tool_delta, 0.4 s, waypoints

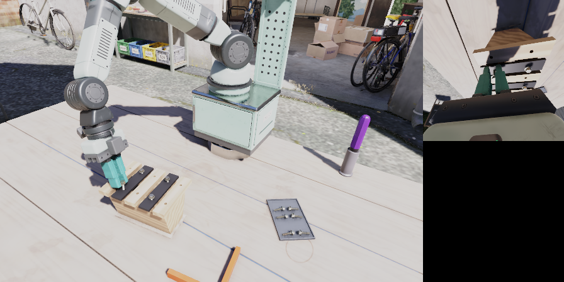R -226 455 525, 24 95 -22, 44 10 89, 14. Camera 596, 1 53 85, 100 -2 0

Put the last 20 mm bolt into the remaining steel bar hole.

R500499499494498502486
